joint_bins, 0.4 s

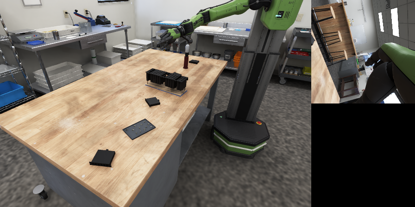R joints -2 72 81 -27 34, 535 -690 345, 34 -73 -60, 89 4 46, 69, tips 15 -10 124, 15 104 124, 6 43 74, -10 40 66. Torso joints 778. Base. Camera 1540 -408 606, -80 -25 -54, -30 95 0

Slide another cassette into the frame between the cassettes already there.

104 131 99 187 164 183 128 128 128 128 128 128 128 128 128 128 128 128 128 128 128 128
